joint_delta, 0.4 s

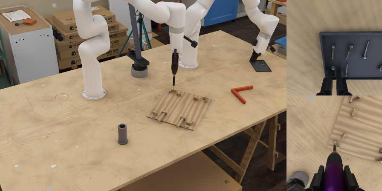R joints 18 -7 39 125 6 60 3, 283 45 215, -1 1 -100, 78 -63 -1, 35. L joints -26 25 -37 124 18 53 -17, 258 704 32, -13 -22 -97, 86 -52 0, 7. Camera 1516 -924 983, -71 45 -54, 53 85 0

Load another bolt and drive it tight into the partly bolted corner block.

R501502501502499496503466 L499503501500501498499501
